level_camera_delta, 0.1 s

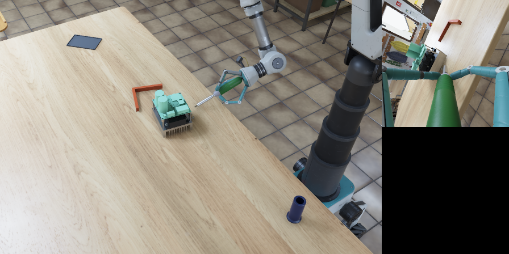R 101 1092 1235, -88 37 -30, 36 93 11, 22, tips 0 -17 165, 14 10 165, -16 10 166. Base. Camera 1141, 1 72 69, 100 -1 0

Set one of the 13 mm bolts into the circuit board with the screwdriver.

R499496499500500498485t500511494i474490479m525492488 B500500500
